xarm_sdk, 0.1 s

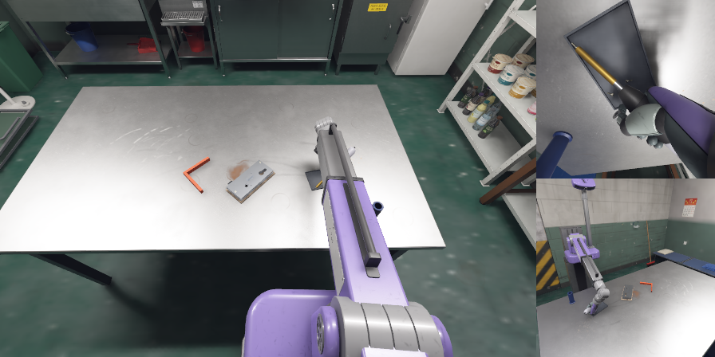R 647 -153 40, -70 -65 -29, 34 5 -94, 0, tips 36 65 102, 19 31 74, 5 29 74, -8 26 69, -20 27 69. Base. Head 1 55. Camera 29 172 894, 57 1 -82, 2 -100 0
arm.set_servo_cartesian([646.9, -152.7, 40.3, -107.3, 10.8, 129.8])
arm.set_gripper_position(0)
arm.move_thumb(36.2, 65.0, 102.4)
arm.move_index(19.1, 31.4, 73.6)
arm.move_middle(5.5, 28.6, 74.4)
arm.move_ring(-7.9, 26.0, 68.7)
arm.move_little(-20.1, 27.2, 69.1)
base.move(0.0, 0.0, 0.0)
head.move(1.0, 55.0)

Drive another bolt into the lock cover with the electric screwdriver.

arm.set_servo_cartesian([647.9, -151.5, 40.3, -107.6, 11.1, 129.7])
arm.move_thumb(34.0, 70.4, 99.3)
arm.move_index(20.1, 30.3, 64.6)
arm.move_middle(5.5, 28.5, 74.2)
arm.move_ring(-7.5, 27.9, 51.6)
arm.move_little(-17.2, 27.2, 50.2)
head.move(0.9, 55.0)
